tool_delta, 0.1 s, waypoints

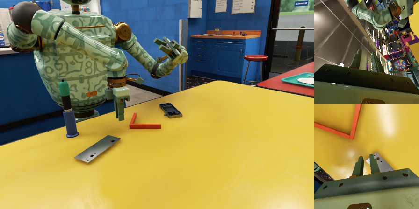R -152 326 764, -2 100 -1, 50 0 -87, 19. L 6 80 946, -49 -33 -81, 51 64 -57, 29. Base. Camera 411, -1 35 94, 100 3 0

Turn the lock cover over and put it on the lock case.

R462521503500501477540 L500500500500500501500 B500499500
